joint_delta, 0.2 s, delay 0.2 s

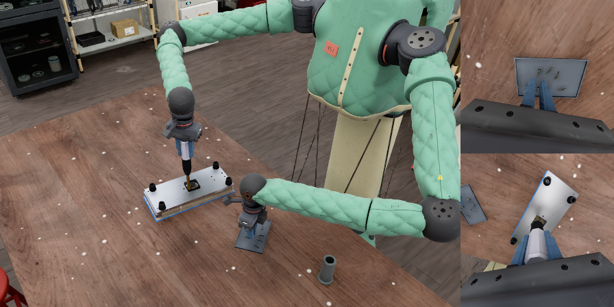R joints 76 43 -84 109 -102 90 -150, 731 -145 222, 0 0 -100, 58 -82 0, 29. L joints 60 43 -85 108 -116 82 0, 675 149 37, 0 0 -100, -91 -42 0, 10. Torso joints 755. Base. Camera 1261 790 1061, -48 -62 -62, -79 61 0

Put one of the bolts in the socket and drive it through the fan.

R498501500501497495500490 L500500500500500500500501 B500500500
